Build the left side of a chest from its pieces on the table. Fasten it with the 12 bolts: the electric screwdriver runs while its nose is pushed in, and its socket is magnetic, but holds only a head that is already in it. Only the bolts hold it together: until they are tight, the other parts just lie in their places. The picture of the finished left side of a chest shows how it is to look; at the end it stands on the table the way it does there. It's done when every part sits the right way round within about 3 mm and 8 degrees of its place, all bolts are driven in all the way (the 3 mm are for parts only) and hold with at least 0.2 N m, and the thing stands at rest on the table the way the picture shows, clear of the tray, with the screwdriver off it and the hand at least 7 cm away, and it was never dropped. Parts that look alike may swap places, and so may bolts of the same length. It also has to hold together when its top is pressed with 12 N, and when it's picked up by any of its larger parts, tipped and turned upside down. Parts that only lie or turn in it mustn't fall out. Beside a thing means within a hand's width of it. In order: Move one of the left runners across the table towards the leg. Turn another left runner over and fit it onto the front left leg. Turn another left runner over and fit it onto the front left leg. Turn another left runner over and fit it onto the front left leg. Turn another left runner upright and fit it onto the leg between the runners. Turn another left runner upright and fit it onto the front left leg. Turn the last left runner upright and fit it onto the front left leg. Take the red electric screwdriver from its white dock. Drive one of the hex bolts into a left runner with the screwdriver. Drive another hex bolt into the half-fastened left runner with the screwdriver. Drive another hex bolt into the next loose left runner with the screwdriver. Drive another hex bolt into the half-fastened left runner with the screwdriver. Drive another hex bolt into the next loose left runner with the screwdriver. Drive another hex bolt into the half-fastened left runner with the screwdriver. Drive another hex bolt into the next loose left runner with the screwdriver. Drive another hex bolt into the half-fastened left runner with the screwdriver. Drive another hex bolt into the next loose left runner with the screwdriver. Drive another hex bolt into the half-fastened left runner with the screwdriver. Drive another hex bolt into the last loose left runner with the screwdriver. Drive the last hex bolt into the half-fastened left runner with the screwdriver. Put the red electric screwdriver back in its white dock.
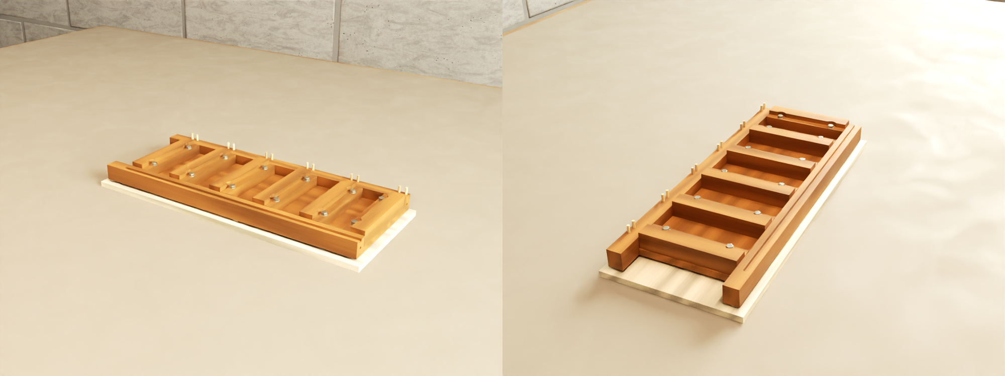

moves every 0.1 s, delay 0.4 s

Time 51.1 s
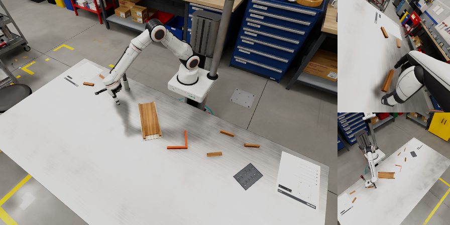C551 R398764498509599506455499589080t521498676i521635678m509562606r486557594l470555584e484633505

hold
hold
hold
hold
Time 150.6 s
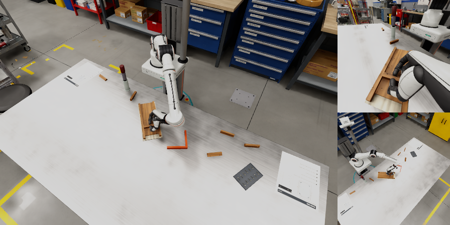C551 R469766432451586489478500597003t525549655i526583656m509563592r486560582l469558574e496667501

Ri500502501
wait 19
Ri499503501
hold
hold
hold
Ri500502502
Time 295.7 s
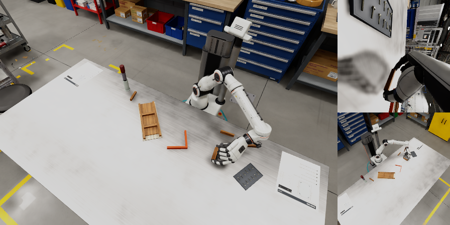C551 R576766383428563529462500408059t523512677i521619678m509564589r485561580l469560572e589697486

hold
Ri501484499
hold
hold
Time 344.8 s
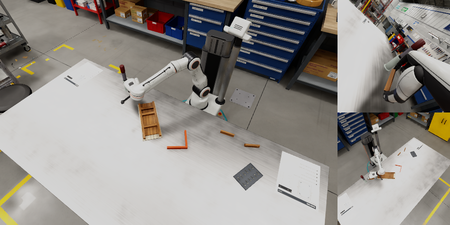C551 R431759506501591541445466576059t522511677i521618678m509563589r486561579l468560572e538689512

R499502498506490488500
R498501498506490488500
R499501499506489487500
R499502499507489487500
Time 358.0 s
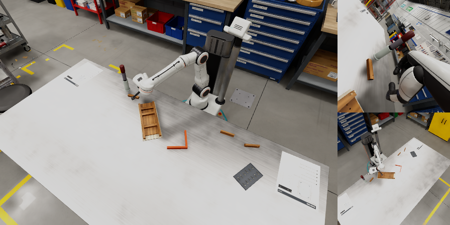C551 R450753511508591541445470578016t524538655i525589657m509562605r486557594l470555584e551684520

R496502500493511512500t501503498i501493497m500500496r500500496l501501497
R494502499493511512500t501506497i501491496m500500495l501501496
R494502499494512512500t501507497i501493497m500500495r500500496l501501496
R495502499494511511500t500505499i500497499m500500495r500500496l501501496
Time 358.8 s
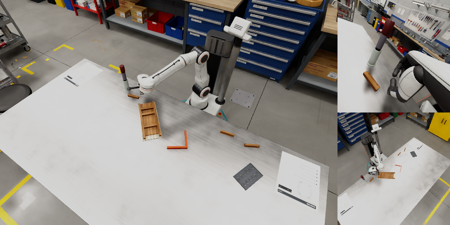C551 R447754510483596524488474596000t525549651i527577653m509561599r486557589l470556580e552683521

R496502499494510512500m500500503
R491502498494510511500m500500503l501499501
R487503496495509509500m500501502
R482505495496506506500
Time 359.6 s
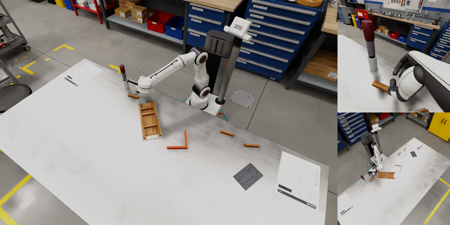C551 R438756509457589517526493596004t524549655i525585657m509561605r486557594l470555584e550684520

R495512499499500501500
R499509499
R501505500
R501502500
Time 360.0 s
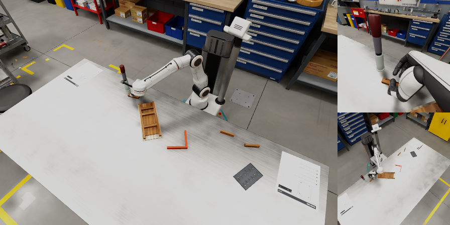C551 R429761507454587517531498595004t524549655i525585657m509562605r486557594l470555584e542686516

hold
hold
hold
hold
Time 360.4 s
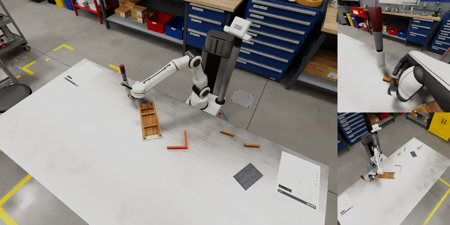C551 R429765506453587517531498595004t524549655i525585657m509562605r486557594l470555584e541687515

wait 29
R501501500
R501503500
R501504500
R501505500
R500505501
R500504501
R500504501
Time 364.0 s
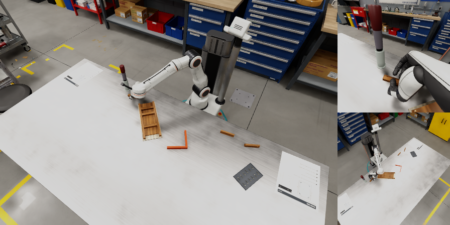C551 R429765506453587516530498595004t524549655i525585657m509562605r486557594l470555584e541687515

R501504501
R501504501
R501504500
R500503500
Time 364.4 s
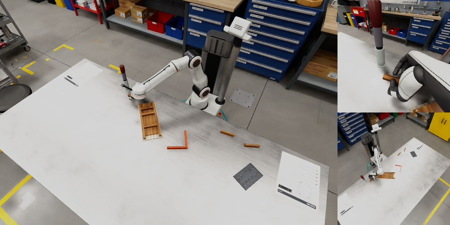C551 R428768506453587516530498595004t524549655i525585657m509562605r486557594l470555584e540687515

R501499500
hold
R500499500
hold
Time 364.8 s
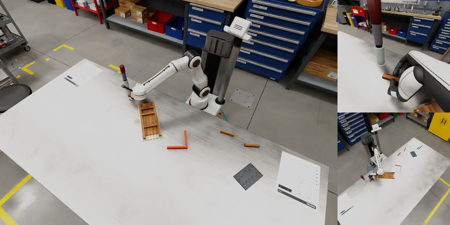C551 R429770507453587516530498595004t524549655i526585657m509562605r486557594l470555584e540687514

hold
hold
hold
hold
hold
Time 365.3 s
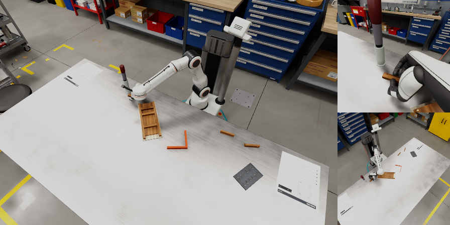C551 R429770506453587516530498595004t524549655i526585657m509562605r486557594l470555584e540687514

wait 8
Rt500502500i500497500
Rt500505500i500495500
Ri500495500
Rt500504500i500495500
Rt500499499i500499499
Rt501502498i501497498m500500498r500500498l500500499
Rt501503497i501496497m500499495r500500496l501500496
Rt501504498r500500496
Rm500500495r500500496l501501496
Rm500500495r500500496l501501496
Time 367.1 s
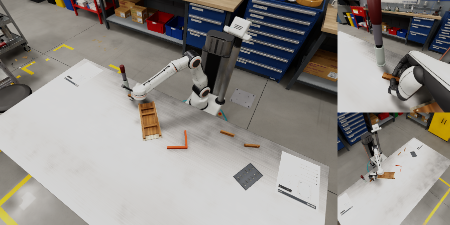C551 R429769506453587516530498595000t524552655i526581658m509562605r486557594l470555584e540687515

Rr500500496
Rm500500496r500501496l500501497
Rm500501496r499501496l500501497
hold
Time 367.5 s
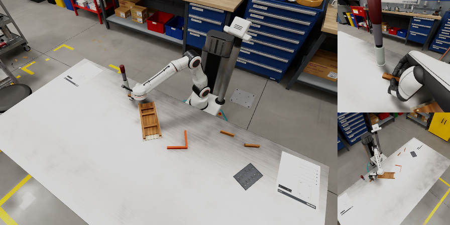C551 R429770506453587516530498595000t524551654i526581657m509561600r486557589l471556580e540687514

Rm500501497r499502498l500501498
Rr500502498
Rm500501499l500501499
Rr500502499
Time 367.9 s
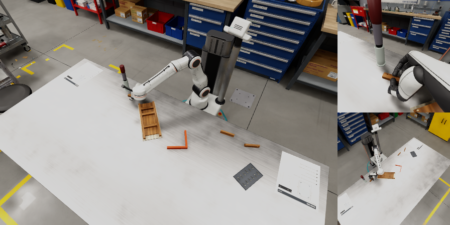C551 R429770506453587516530498595000t524551654i526581657m509562594r486558584l470557576e540687514

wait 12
R501494500
R501486499
R504478495500499500500
R507475489500497500500
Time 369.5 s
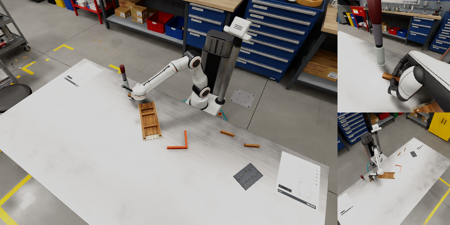C551 R429770506453587516530498595000t524551654i526581657m509563591r486560582l469559574e540687514

R511478482500495500500
R515486477500494500500
R519492470500493500500
R523495462500491499500
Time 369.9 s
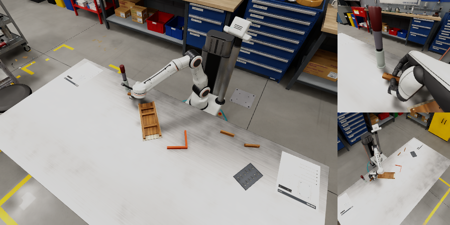C551 R430763505453587516529498596000t524551654i526581657m509563591r486560582l469559574e541687515

R525496459500489499500
R527495459499489499500
R527496460499489499500
R526497461499489499500
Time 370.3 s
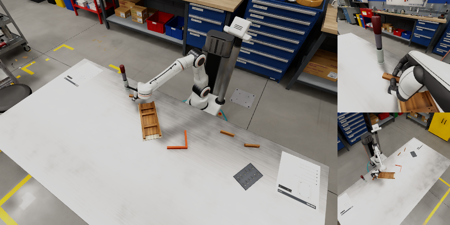C551 R436757492452587511519498598000t524551654i526581657m509563591r486560582l469559574e547685515

R527498460499489498500
R528498460499489498500
R527497462499490499500
R525496465499491499500
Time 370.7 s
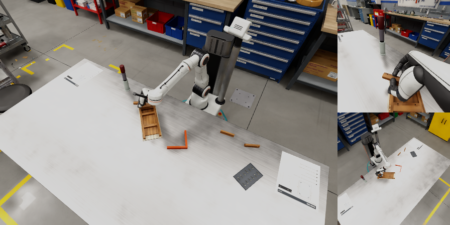C551 R448756473451587503503498600000t524551654i526581657m509563591r486560582l469559574e552684515

R520499471499492498500
R515504478499493498500
R510508486499496499500
R505511493499498500500
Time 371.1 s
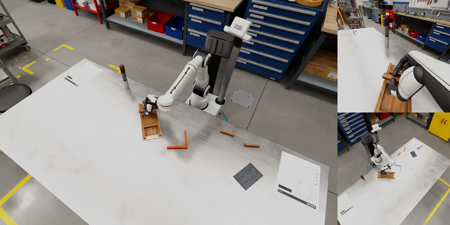C551 R461754453453588495486498599000t524551654i526581657m509563591r486560582l469559574e556684512

R502510497
R501507500
R500503501
hold
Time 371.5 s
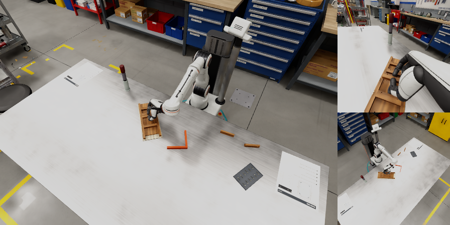C551 R466757446454589492480499598000t524551654i526581657m509563591r486560582l469559574e556684511

hold
hold
hold
hold
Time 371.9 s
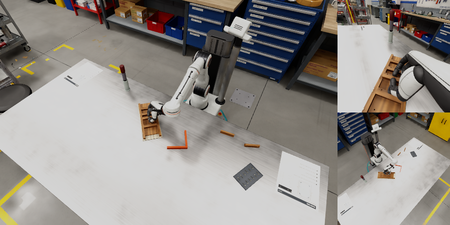C551 R466760445454588491479499598000t524551654i526581657m509563591r486560582l469559574e556685510

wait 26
R500501501
R500505501500499500500
R500508501
R500508501
R500506501
R498503501
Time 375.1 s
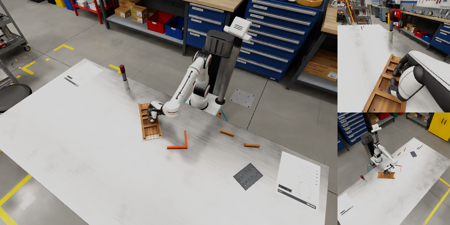C551 R466760446454589491479499598000t524551654i526581657m509563591r486560582l469559574e556685510

R497501501
R499501501499500502500
R501502500499500504500
R501503500499500503500
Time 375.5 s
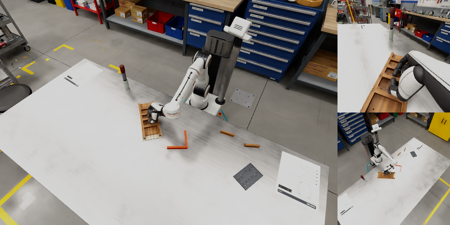C551 R466764446454589491478499598000t524551654i526581657m509563591r486560582l469559574e556685510

R500503500499500502500
R500503501
R500503501
hold
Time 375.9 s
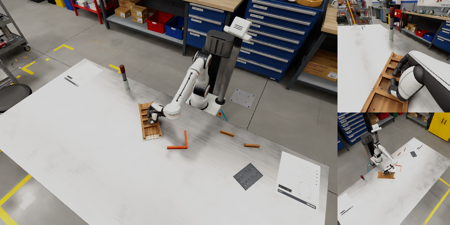C551 R466765445451587490478499598000t524551654i526581656m509563591r486560582l469559574e556685510

hold
hold
hold
hold
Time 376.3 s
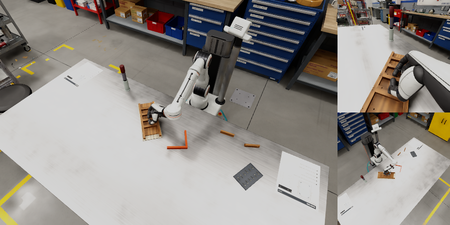C551 R466766445450586489478500598000t524551654i526581656m509563591r486560582l469559574e556685510

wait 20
Ri500497499
hold
hold
hold
hold
Rt500503499
Rt500501500i500499500
R500500501t500499500i500501500
Rt500498500i500502500
hold
hold
Rt500499500
Ri499502501
hold
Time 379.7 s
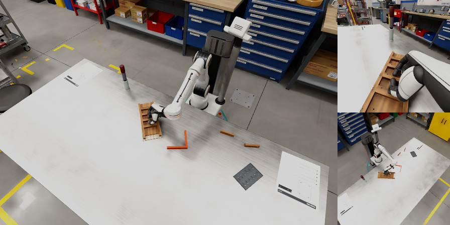C551 R466766446450586489478500598001t524550654i526581656m509563591r486560582l469559574e556685510

hold
hold
hold
Rt500501500
hold
hold
hold
Ri499502501
hold
hold
hold
hold
hold
hold
hold
hold
hold
Ri499502501
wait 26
R501494500
R502485500t500499500i499503501
R508478499500498500500t500493500i499507500m500499503r500499502l500499502
R517477499500496500500t500488500i499511499m500499508r500500505l500500504
R527482498499495501500t499484500i498515499m500500509r500497508l500499505
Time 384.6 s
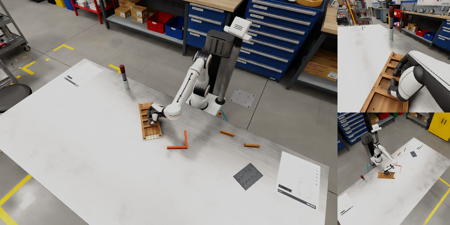C551 R466766446450586490478499598003t524550654i525583656m509563591r486560582l469559574e556685510

R535489497499494501500t497483509i497516509m499500509l500499505
R542494495499492501500t496485517i497517520m499500506r500500503l500499503
R546496494499490501500t498483520i499516519m500499504r500500503l500500502
R549498494499490501500t502484513i500511510r500500503l501500502
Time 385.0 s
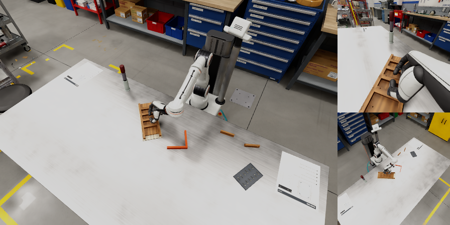C551 R470758445451586488475499597012t524544654i524591657m509562595r486560584l469558576e559683514

R549499494499490501500t501481506i501516503m500500501l501500502
R550500495499490500500t500483502i500518501r500499502
R550502496499490500500t499487500l500499502
R549502495499490500500t500492500
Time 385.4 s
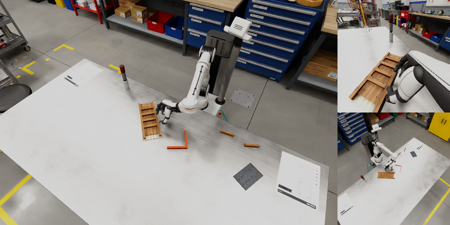C551 R487755442451585481464500593044t521523671i521613675m509562604r486558590l469557581e565682523

R549501494499489500500t500496500
R549500493499489500500l501499501
R550500493499489500500
R551500493499489500500
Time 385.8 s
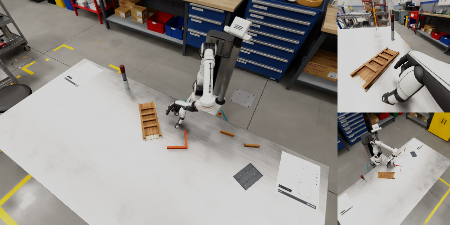C551 R510754439452583472450500587075t522501677i521633678m509562605r486557593l469557583e568681532

R552500494499489499500
R552500494499490499500
R549500493499490500500
R548500493499489500500
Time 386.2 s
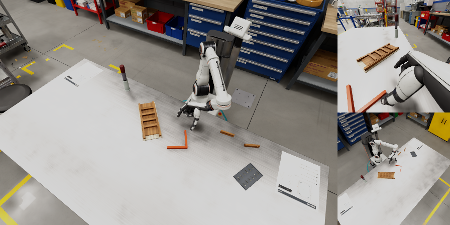C551 R532754435455582464437500578080t522497677i521635678m509562605r486557594l470555585e567681536

R548500494499489500500
R549499494499488500500
R548499494499489500500
R547500494499489500500
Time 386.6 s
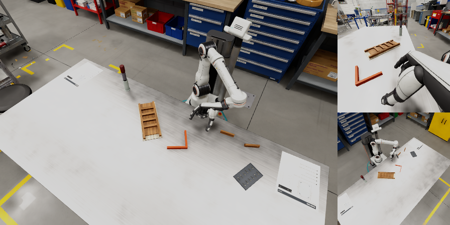C551 R555754431460580456426500567080t522497677i521635678m509562605r486557594l470555585e566681533

R548500492499489500500
R543500493499490500500
R537500496500491500500
R527502497500493499500
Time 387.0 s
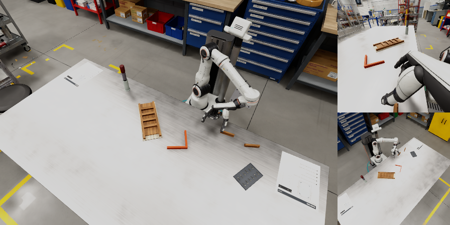C551 R577754428465579449416499555080t522497677i521635678m509562605r486557594l470555585e569681529

R517505498499496499500
R508508498
R503507499500498499500
R500504500
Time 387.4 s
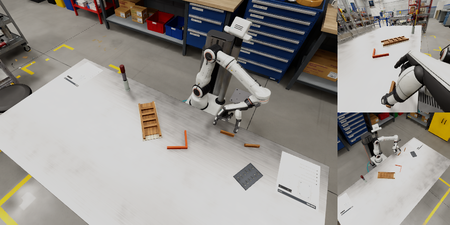C551 R597754425472578444409497542080t522497677i521635678m509562605r486557594l470555585e575682523

hold
hold
R500499500
hold
